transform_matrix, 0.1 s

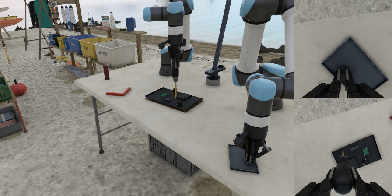R 462 83 274, 0 0 -100, -26 -97 0, 36. L 585 604 32, 0 0 -100, -12 -99 0, 8. Camera 1263 898 590, -54 -73 -41, -79 61 -6
right matrix: 0.966 -0.259 0.003 0.462 -0.259 -0.966 -0.001 0.083 0.003 0.000 -1.000 0.274; gripper: 0.036
left matrix: 0.992 -0.124 0.003 0.585 -0.124 -0.992 0.001 0.604 0.003 -0.002 -1.000 0.032; gripper: 0.008

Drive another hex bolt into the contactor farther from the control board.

right matrix: 0.966 -0.259 0.002 0.462 -0.259 -0.966 -0.003 0.083 0.003 0.003 -1.000 0.278; gripper: 0.021
left matrix: 0.992 -0.124 0.004 0.585 -0.124 -0.992 0.002 0.604 0.003 -0.002 -1.000 0.029; gripper: 0.009
